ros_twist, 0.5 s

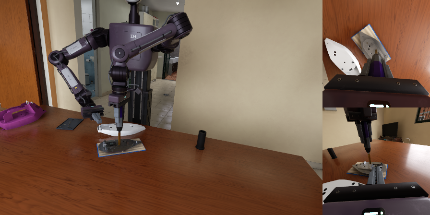R 436 -13 99, 58 79 -19, 81 -59 0, 2. L 496 134 161, 0 0 -100, 100 -1 0, 29. Base. Camera 1191 495 493, -92 -22 -32, -26 96 8

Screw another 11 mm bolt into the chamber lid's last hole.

right_twist: {linear: {x: 0.001, y: 0.000, z: 0.000}, angular: {x: 0.00, y: 0.00, z: 0.00}}
right_gripper: {position: 0.000}
left_twist: {linear: {x: -0.001, y: -0.001, z: 0.025}, angular: {x: 0.00, y: 0.00, z: 0.00}}
left_gripper: {position: 0.000}
cmd_vel: {linear: {x: 0.000, y: 0.000}, angular: {z: 0.000}}
